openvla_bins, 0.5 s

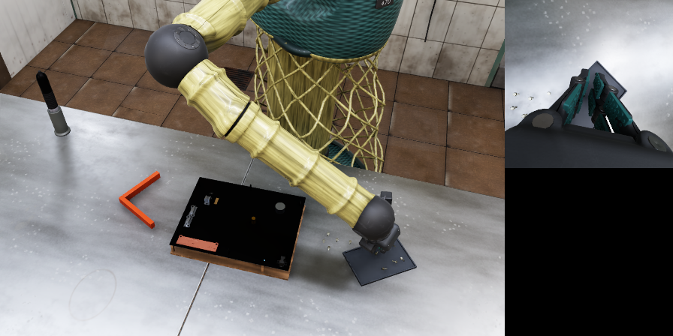R 309 171 1144, 33 32 89, 75 48 -45, 11. Base. Camera 1762, 0 -69 -73

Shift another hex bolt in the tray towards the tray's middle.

129 139 118 128 166 169 25 128 128 128
